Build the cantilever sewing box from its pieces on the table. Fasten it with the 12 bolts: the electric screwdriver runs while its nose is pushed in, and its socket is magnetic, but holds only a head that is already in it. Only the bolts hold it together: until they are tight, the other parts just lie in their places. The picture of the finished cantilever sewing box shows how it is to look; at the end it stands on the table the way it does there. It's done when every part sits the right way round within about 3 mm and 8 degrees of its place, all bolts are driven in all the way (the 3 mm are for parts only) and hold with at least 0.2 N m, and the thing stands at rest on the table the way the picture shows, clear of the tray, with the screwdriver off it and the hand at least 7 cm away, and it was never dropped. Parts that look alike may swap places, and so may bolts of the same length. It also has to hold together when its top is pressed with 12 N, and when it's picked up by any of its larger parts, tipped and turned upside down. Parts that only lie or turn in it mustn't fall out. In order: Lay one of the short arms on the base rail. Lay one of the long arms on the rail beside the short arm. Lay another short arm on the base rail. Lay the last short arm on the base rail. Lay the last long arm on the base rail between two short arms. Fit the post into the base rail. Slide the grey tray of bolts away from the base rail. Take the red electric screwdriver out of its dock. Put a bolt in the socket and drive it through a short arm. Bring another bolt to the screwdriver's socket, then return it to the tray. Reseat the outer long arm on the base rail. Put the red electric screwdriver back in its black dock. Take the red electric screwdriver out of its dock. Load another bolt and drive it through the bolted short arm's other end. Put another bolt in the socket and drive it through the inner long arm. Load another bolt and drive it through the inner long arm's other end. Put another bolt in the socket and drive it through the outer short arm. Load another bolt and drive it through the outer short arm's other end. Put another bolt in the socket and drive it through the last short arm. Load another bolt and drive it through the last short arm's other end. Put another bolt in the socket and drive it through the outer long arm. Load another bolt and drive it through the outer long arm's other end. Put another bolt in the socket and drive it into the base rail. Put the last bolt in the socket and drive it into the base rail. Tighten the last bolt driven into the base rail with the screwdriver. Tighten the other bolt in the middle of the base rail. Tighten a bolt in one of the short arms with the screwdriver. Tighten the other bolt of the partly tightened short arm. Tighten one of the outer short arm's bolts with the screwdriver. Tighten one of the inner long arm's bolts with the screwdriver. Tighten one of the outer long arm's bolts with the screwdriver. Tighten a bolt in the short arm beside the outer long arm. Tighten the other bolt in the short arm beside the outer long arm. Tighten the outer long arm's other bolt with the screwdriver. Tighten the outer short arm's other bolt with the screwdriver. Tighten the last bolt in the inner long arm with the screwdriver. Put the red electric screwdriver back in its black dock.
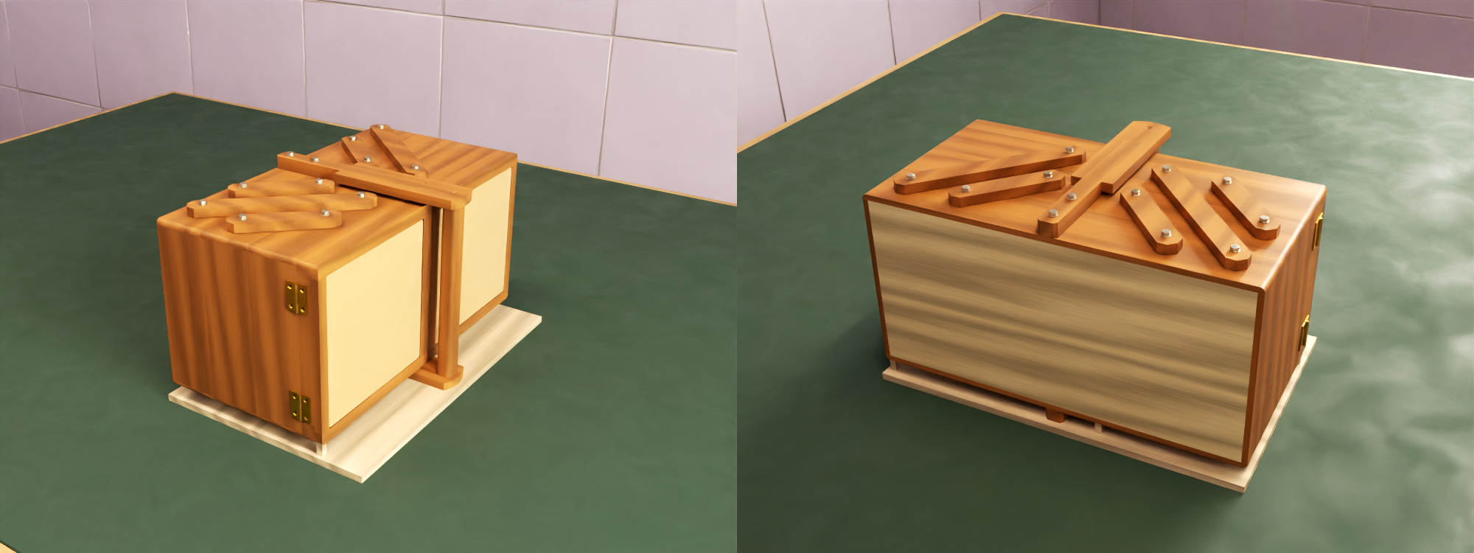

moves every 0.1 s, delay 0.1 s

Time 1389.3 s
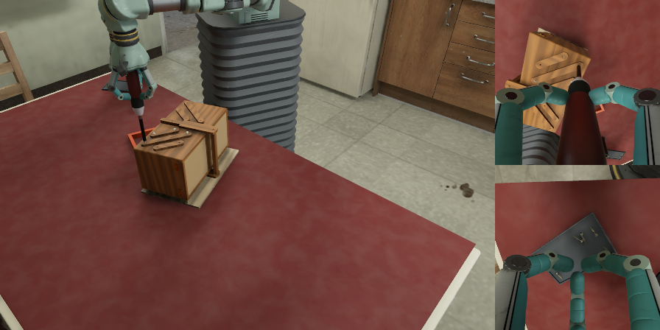C538 R361691671497599510527510404012t500486633i512507633m488507633e387622731 L424629491500600499414500448026t500523632i518491632m482491632e485573529

R502528517 L500500502
R502536521500501501500 L500502502
R501537519 L500503502
R501532514 L501504502
